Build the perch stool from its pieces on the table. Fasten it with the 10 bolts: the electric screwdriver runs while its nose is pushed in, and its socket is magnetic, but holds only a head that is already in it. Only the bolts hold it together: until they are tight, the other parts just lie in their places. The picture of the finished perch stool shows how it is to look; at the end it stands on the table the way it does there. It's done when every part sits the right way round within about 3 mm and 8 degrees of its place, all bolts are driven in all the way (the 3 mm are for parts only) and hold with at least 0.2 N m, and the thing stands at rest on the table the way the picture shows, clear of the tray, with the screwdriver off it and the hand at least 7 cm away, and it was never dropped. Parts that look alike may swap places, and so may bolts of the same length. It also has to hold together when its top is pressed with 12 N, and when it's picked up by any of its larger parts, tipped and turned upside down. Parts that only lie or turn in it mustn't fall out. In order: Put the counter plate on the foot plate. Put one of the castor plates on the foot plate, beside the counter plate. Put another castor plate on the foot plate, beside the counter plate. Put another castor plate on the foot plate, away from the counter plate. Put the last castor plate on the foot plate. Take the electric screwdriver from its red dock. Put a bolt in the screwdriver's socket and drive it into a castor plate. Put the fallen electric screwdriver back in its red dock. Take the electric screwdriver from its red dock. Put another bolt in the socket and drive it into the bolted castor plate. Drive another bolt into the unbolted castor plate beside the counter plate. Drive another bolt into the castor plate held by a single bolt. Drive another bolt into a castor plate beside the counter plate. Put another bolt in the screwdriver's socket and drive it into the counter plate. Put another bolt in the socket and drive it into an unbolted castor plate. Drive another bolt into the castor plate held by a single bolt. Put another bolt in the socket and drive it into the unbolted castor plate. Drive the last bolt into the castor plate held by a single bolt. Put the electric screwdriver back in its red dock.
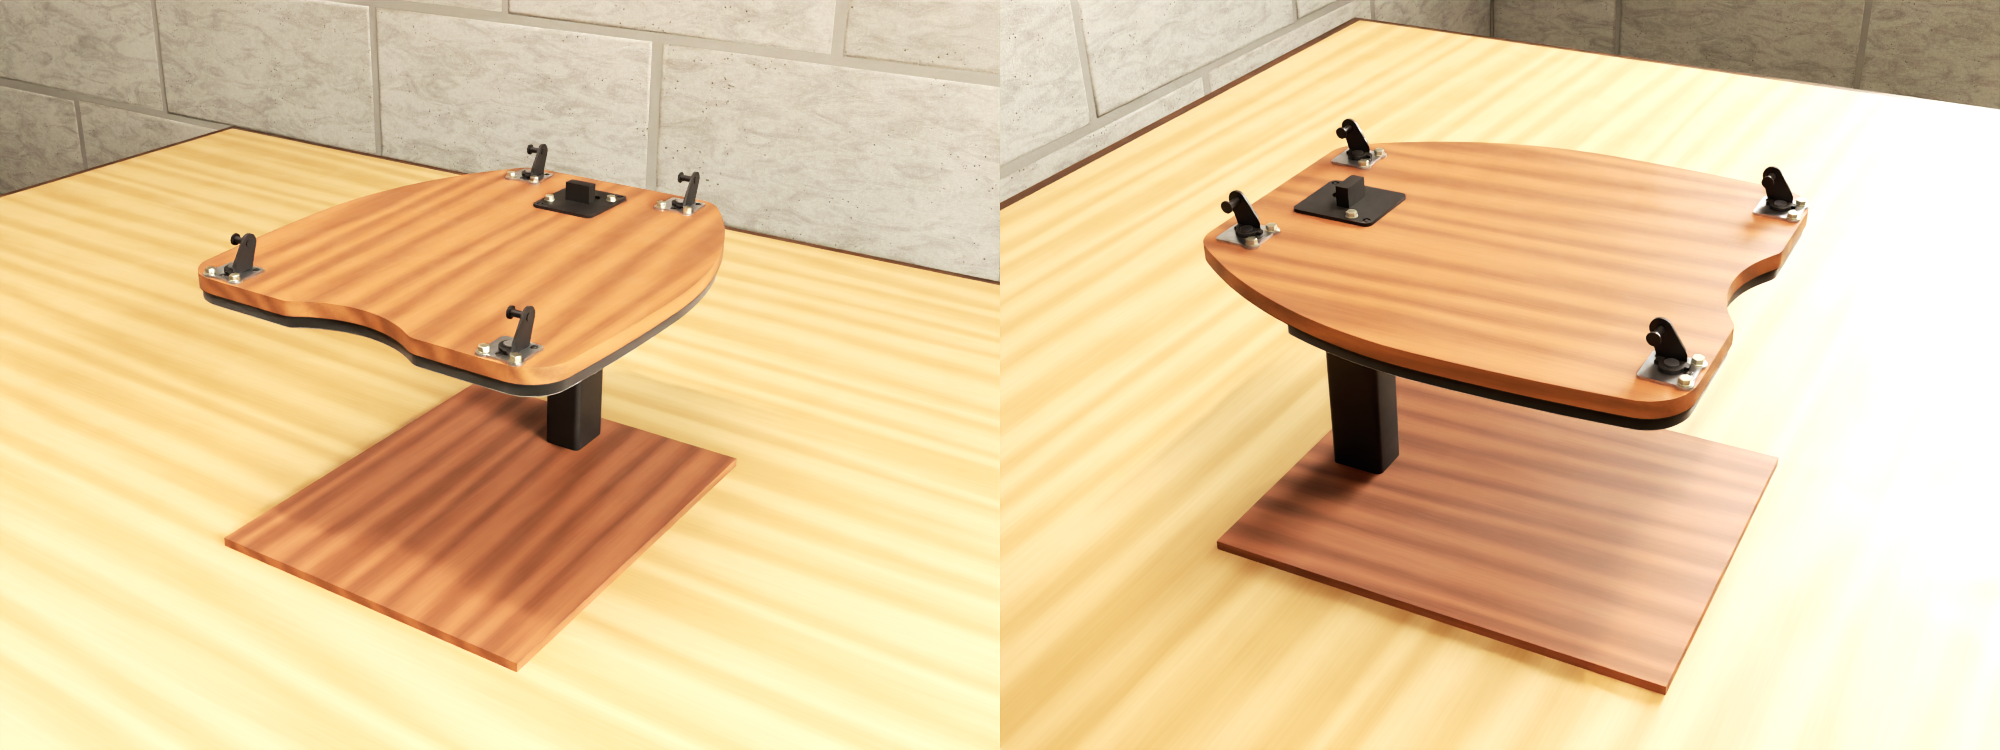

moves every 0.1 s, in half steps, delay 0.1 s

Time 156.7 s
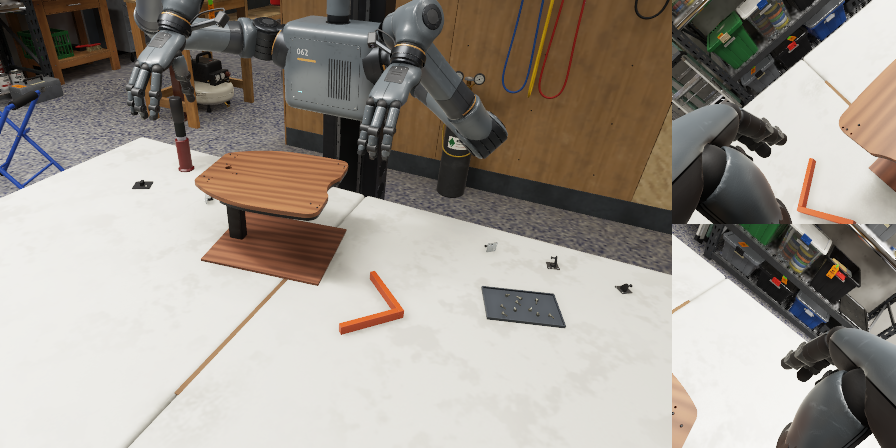C532 R414575483501600500454500411096t517487622i529606624m506607625r482607621e384558579 L519580460499600501546500589096t517513622i529394623m506393625r482393621e584598512

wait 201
Le503496506
R500502500 L500502500
Re496488503 Le507492511
hold
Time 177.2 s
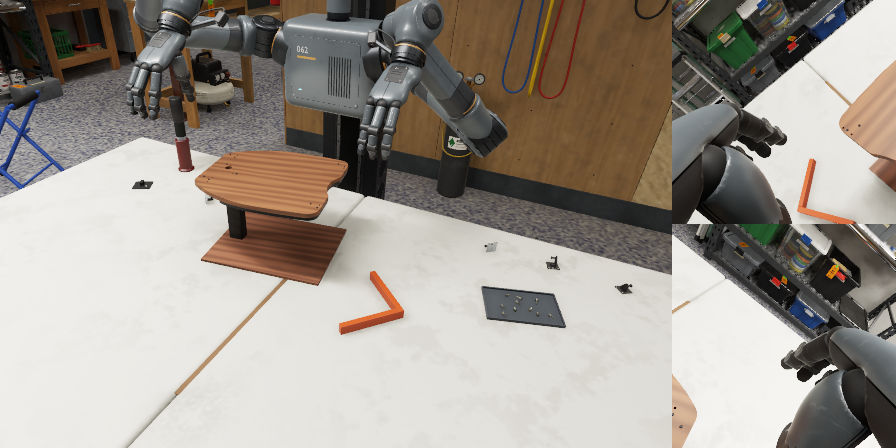C532 R414575483501600500454500411096t517487622i529606624m506607625r482607621e384556579 L519581460499600501546499589096t517513622i529394623m506393625r482393621e585597514

Re495482505 Le506486515
Re493480505 Le508484519
Re493478505 Le507482521
Re495480505 Le507484521
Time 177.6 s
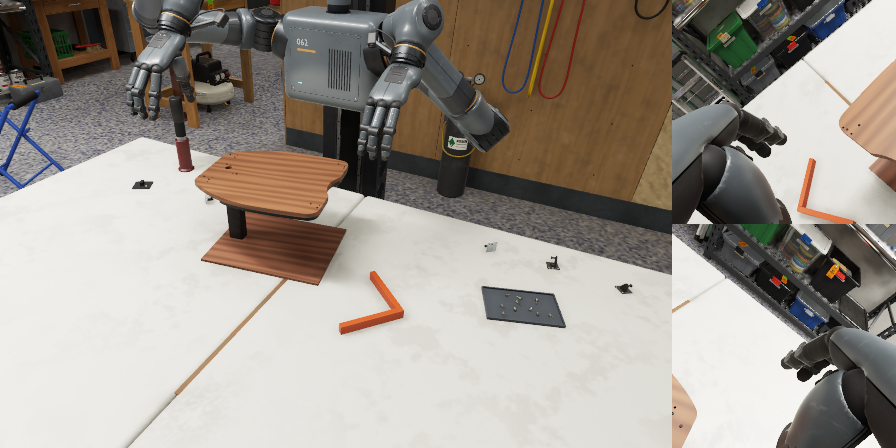C532 R414575483501600500454500411096t517487622i529606623m506607625r482607621e383552580 L519580460499600501546500589096t517513622i529394623m506393625r482393621e586594517

Re495478505 Le507482521
Re495476505 Le509480521
Re495474505 Le509478523
Re495476505 Le507476523
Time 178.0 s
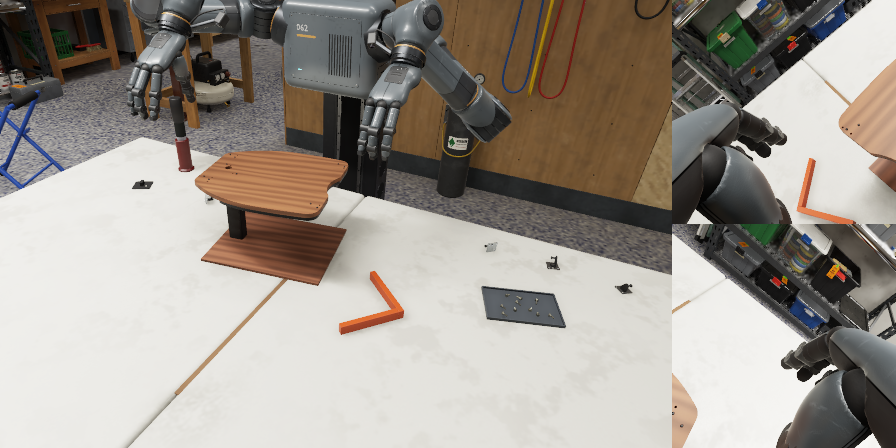C532 R414575483501600500454500411096t517487622i529606623m506607625r482607621e382547582 L519581460499600501546500589096t517513622i529394623m506393625r482393621e588589522

Re497474506 Le507474523
Re497474506 Le507474525
Re497474506 Le507474523
Re498476504 Le507474523
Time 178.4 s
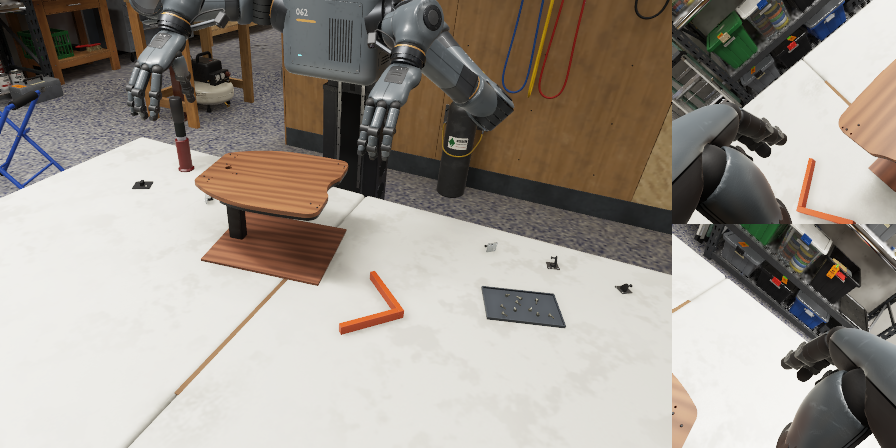C532 R414575483501600500454500411096t517487622i529606623m506607625r482607621e381541583 L519580460499600501546500589096t517513622i529394623m506393625r482393621e590583527

Re498476504 Le505472521
Re500476504 Le505474521
Re500476504 Le504474519
Le504476517
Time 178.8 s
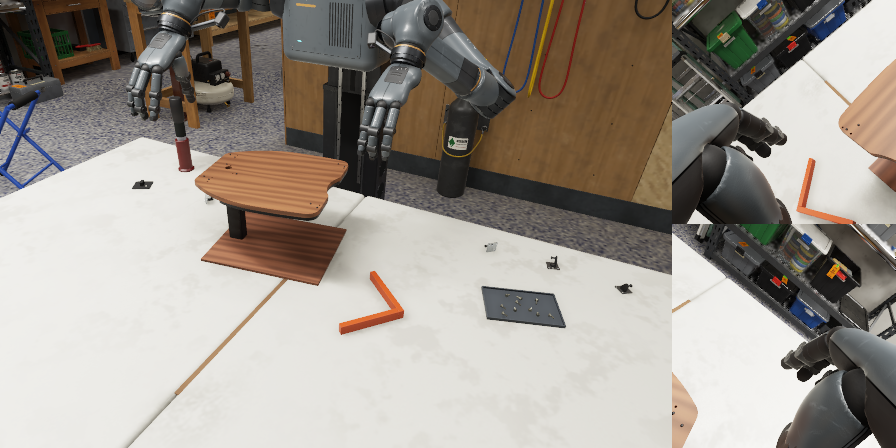C532 R414575483501600500454500411096t517487622i529606623m506607625r482607621e381535583 L519581460499600501546499589096t517513622i529394623m506393625r482393621e591577531

Le504478515
R500498500 L500498500e502482512
Le501484510
hold
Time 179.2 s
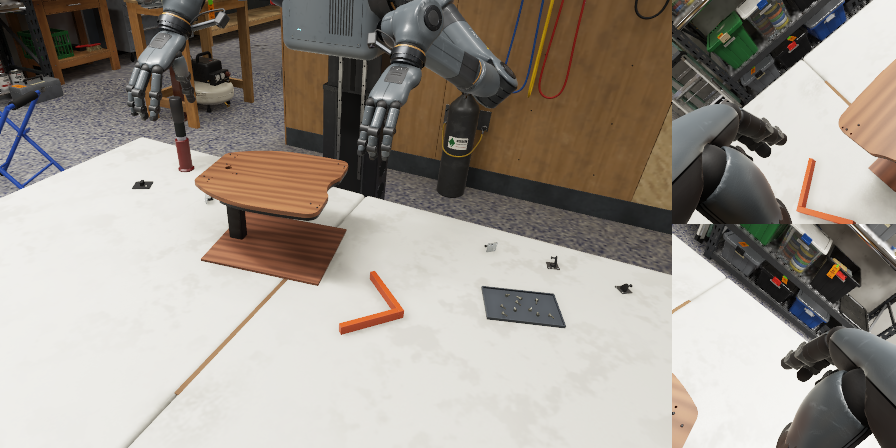C532 R414575483501600500454500411096t517487622i529606623m506607625r482607621e381532584 L519580460499600501546500589096t517513622i529394623m506393625r482393621e591573534

Re500490502 Le501488508
R500498500
R500496500
L500500502
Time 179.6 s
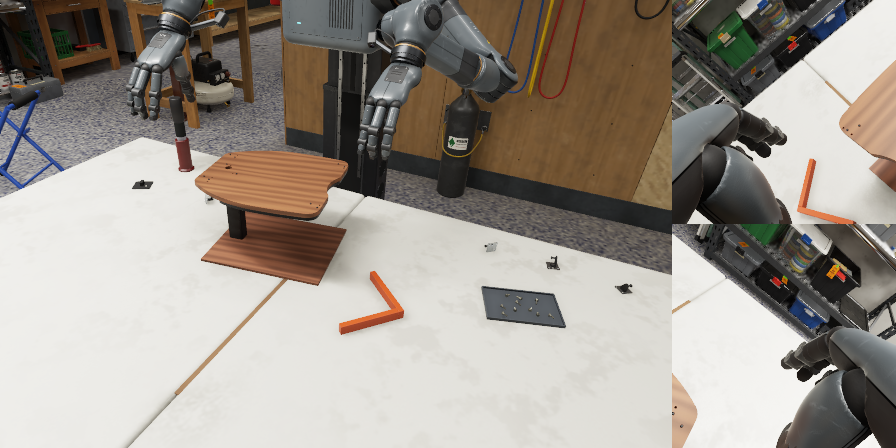C532 R414575483501600500454500411096t517487622i529606623m506607625r482607621e381530584 L519580460499600501546500589096t517513622i529394623m506393625r482393621e592572535

hold
hold
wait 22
R502500500
R506502501499498496500
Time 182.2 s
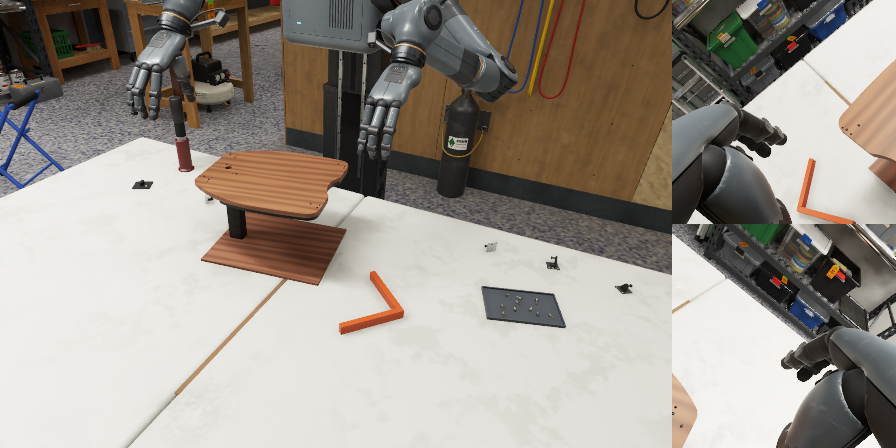C532 R414575483501600500454500411096t517487622i529606623m506607625r482607621e381530584 L519580460499600501546500589096t517513622i529394623m506393625r482393621e592572535

R516506498497498492500e498500504
R525508497496496485500
R533508496492494481500e497506508
R541510497491494477500
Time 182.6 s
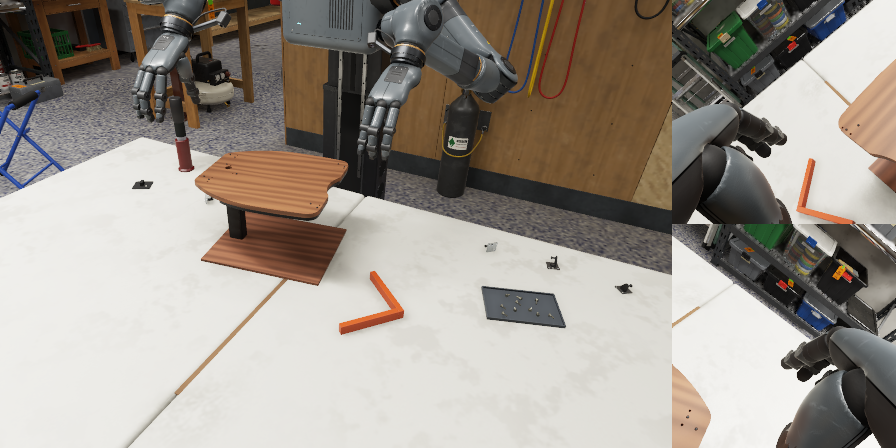C532 R419576482509600497456502410096t517487622i529606623m506607625r482607621e381531585 L519580460499600501546500589096t517513622i529394623m506393625r482393621e592572535

R549508498490494470500e497510512
R557506499488494464500e496508514
R561500499487496458500e496510516
R563496498486498454500e496516518
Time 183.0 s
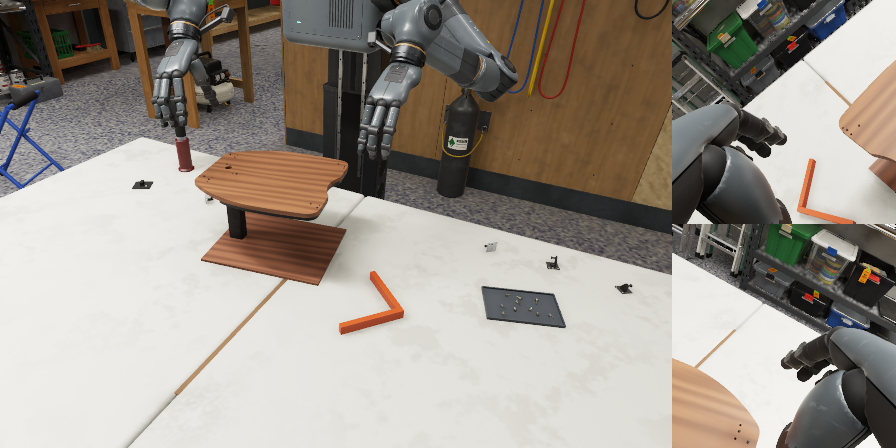C532 R431578481533594490461504408096t517487622i529606623m506607625r482607621e380534588 L519580460499600501546500589096t517513622i529394623m506393625r482393621e592571536

R565486498484500448500e496518520
R563476500483502443500e493518521
R556466501484506437500e493518523
R546456500484512434500e495520526
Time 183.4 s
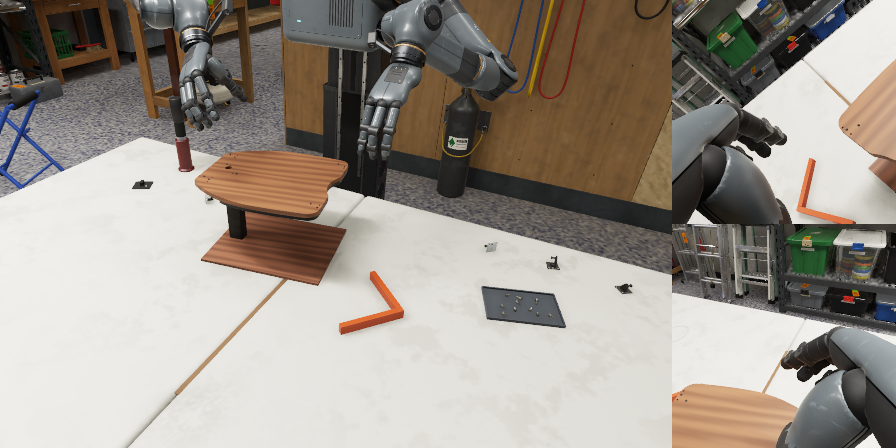C532 R447573480566572480463508407096t517487622i529606623m506607625r482607621e379537592 L519581460499600501546500589096t517513622i529394623m506393625r482393621e592572535

R531446496483516429500e497518526
R513440496483522423500e497520528
R493430491486528416500e497522528
R471416486492534402500
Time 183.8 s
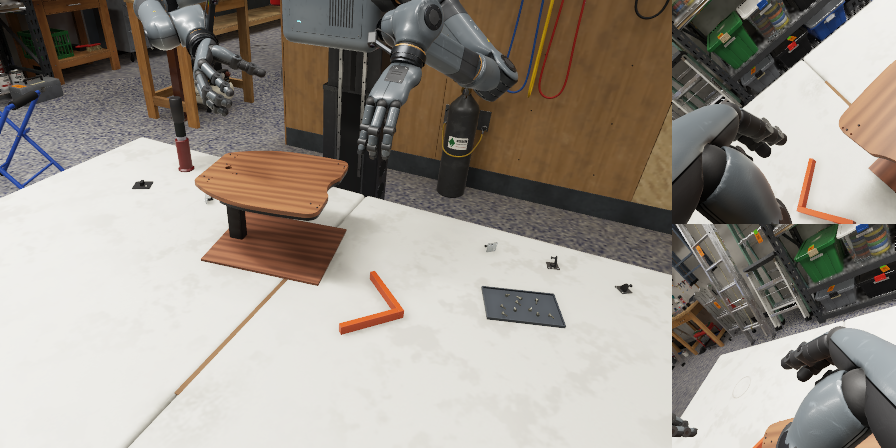C532 R453558479590524462458519411096t517487622i529606623m506607625r482607621e378541597 L519580460499600501546500589096t517513622i529394623m506393625r482393621e592571536

R446406477502538389500
R431410473511538380500
R421422470517532377500
R411442469520530375500
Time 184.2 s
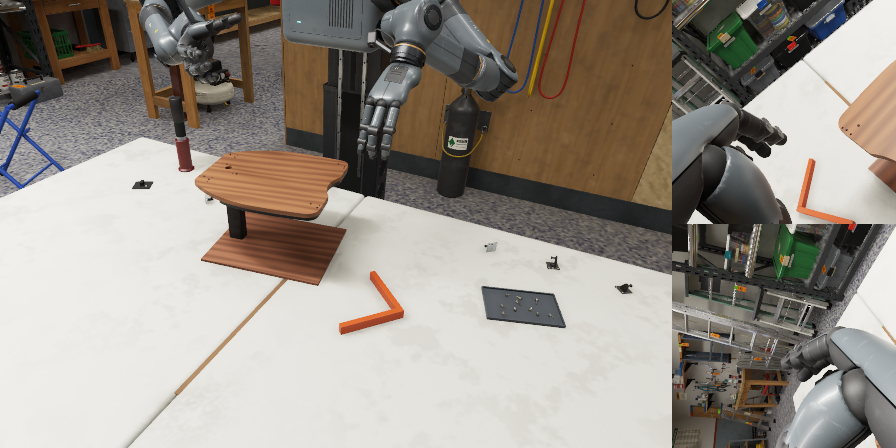C532 R439536473565456438467557425096t517487622i529606623m506607625r482607621e378545600 L518580460499600501546500589096t517513622i529394623m506393625r482393621e592571535

R407470470522528376500
R402496474524528374500
R408522480526528376500
R417546486527530380500
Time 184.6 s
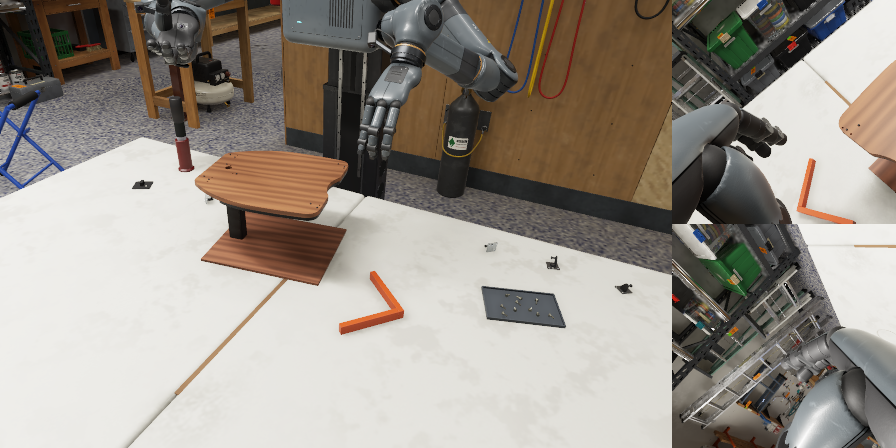C532 R415531466496438421520577439096t517487622i529606623m506607625r482607621e380550599 L518580460499600501546500589096t517513622i529394623m506393625r482393621e592571535

R430566493528530385500
R445582501530532387500
R452588512530536387500e508516499
R450588526528546385500
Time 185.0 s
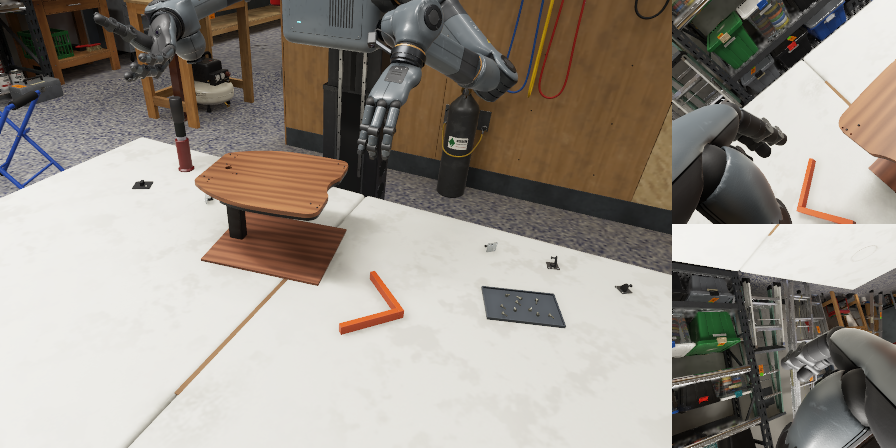C532 R399549466440487421565550443096t517487622i529606623m506607625r482607621e382554599 L519580460499600501546500589096t517513622i529394623m506393625r482393621e592571536

R448576542524554388500e507520511
R449562552519558396500
R451546556516560405500
R459538557515558415500e504516517
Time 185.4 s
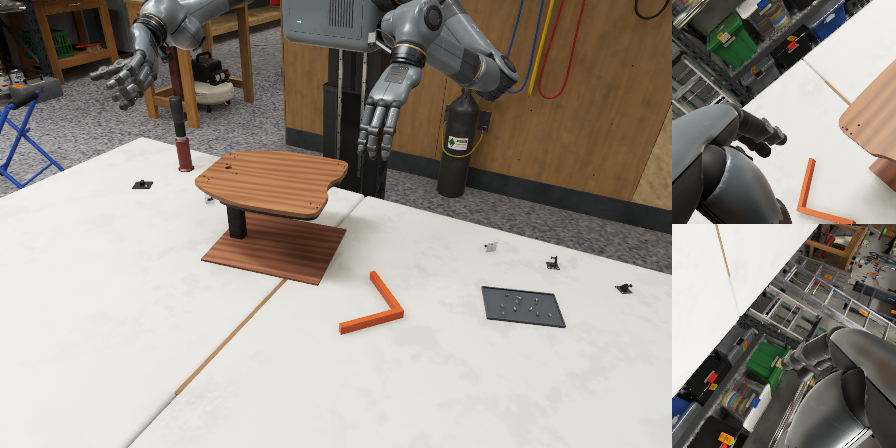C532 R388568477431555453559505420096t517487622i529606623m506607625r482607621e384559602 L519580460499600501546500589096t517513622i529394623m506393625r482393621e592571536

R469532555513554425500
R475526553514550433500
R484522550513546441500
R488516545510542449500
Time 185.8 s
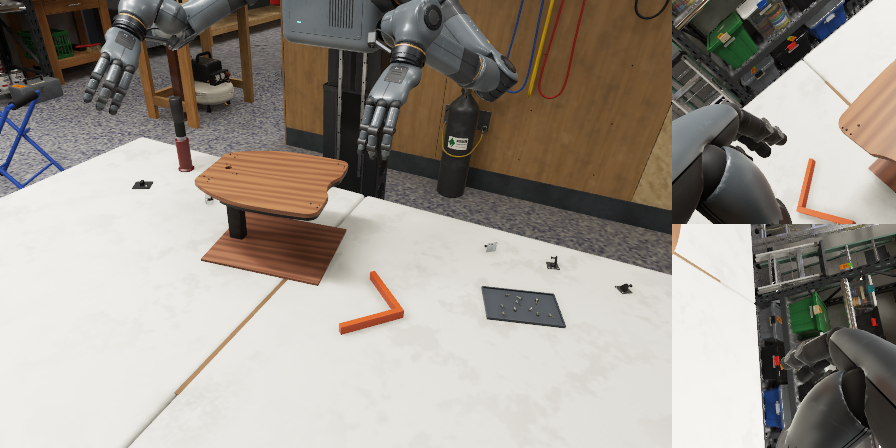C532 R382576490461590483521491403096t517487622i529606623m506607625r482607621e385563606 L518580460499600501546500589096t517513622i529394623m506393625r482393621e592571535

R493514539510536455500e502506514
R496510536511530463500
R496506530510524471500
R499506522507518477500
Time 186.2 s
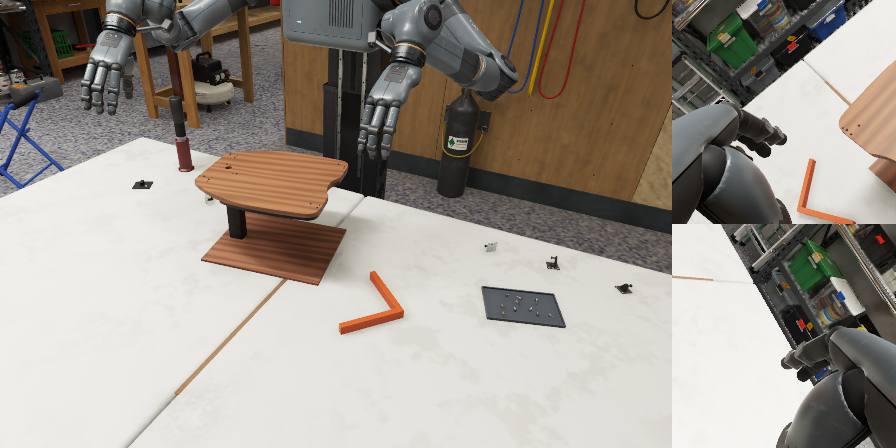C532 R382579499489599497493496400096t517487622i529606623m506607625r482607621e386564609 L518580460499600501546500589096t517513622i529394623m506393625r482393621e592571536

R500502514504514484500
R499500508503508490500
R500502504
hold
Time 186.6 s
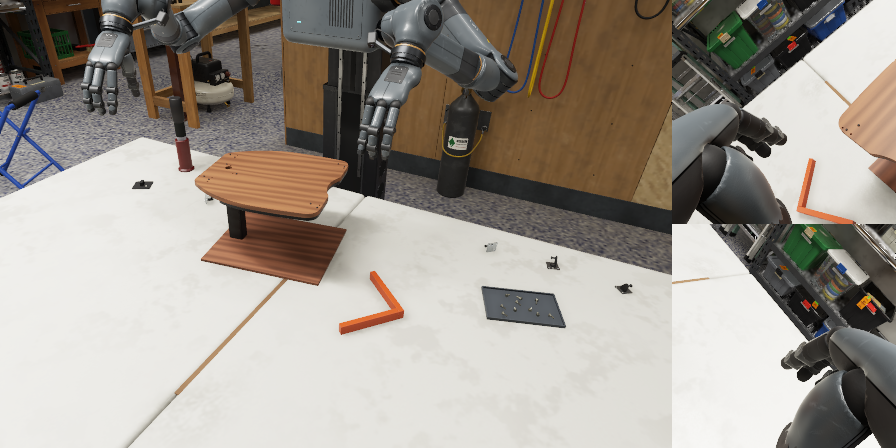C532 R382580502500600501484501401096t517487622i529606623m506607625r482607621e386565610 L519580460499600501546500589096t517513622i529394623m506393625r482393621e592571536

hold
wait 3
Rm500487500r500495501
Rm500461491r502473499
Ri500499500m500443469r505441478
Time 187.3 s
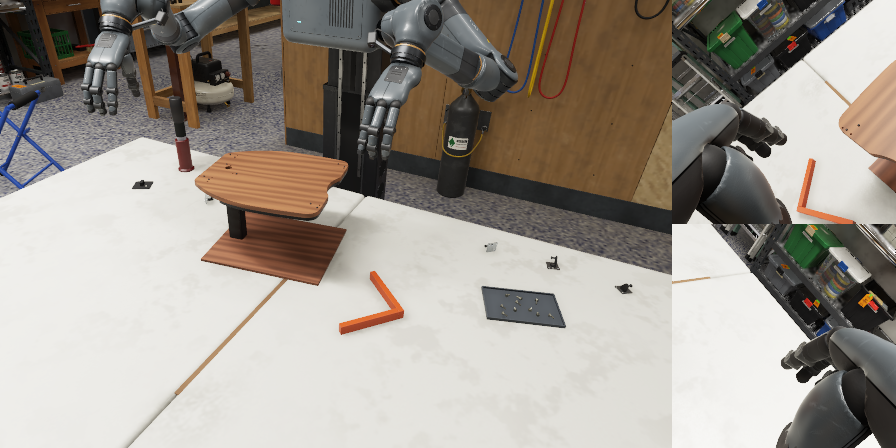C532 R382580502500600501484501401095t517487622i529606623m506592624r483599622e386565610 L518580460499600501546500589096t517513622i529394623m506393625r482393621e592571536

Rm500452455r504440453
Rm500474460r502462448
hold
Rm500499492
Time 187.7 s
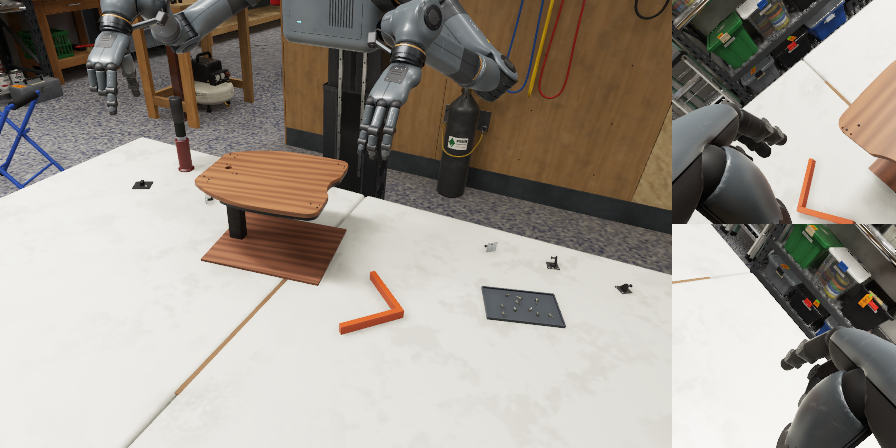C532 R382580502500600501484501401071t517487622i529605624m506544578r487540571e386565610 L519580460499600501546500589096t517513622i529394623m506393625r482393621e592571536

Rr500500496
Rm500500499
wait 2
R499500506500504500500t500505502i499490502
R497502512500508500500t500511502i499484502
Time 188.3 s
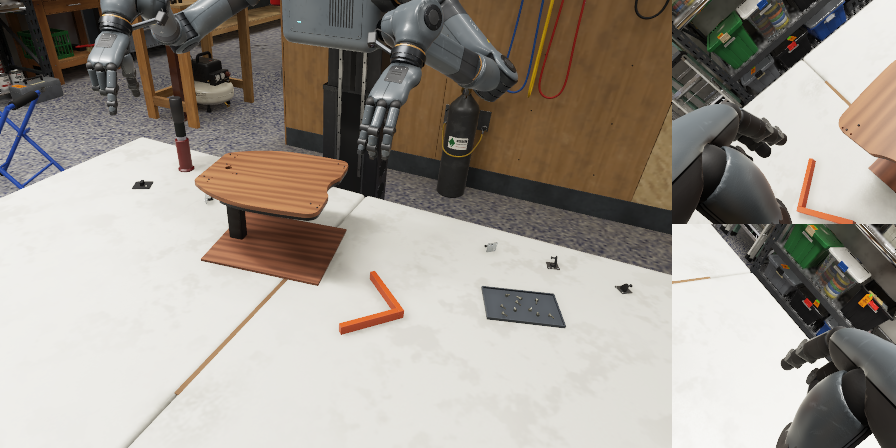C532 R382580502500600501483501401069t517488622i529603624m506544575r487540567e386565610 L519580460499600501546500589096t517513622i529394623m506393625r482393621e592571536

R494512519500518500500i499485501
R491524527500528500500t500510501i499489500
R490536533500534500500t500511500i499490500
R485544536500536500500t500510500i499489500
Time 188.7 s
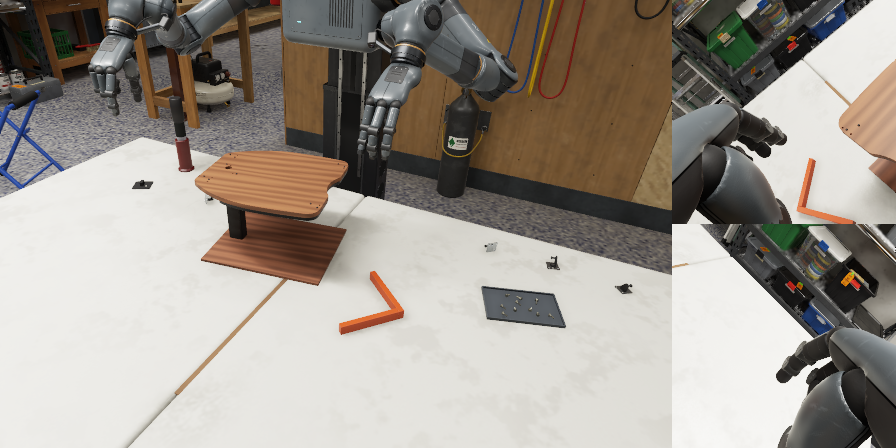C532 R380585508500600501464501407047t517501624i527586625m506544575r487540567e388569616 L519580460499600501546500589096t517513622i529394623m506393625r482393621e592571536

R485548540500536500500t500510500i499489500
R484552544500538500500t500510500i499489500
R482556546500538500500t500509500i499489500
R480558546502536500500t500508500i500494500
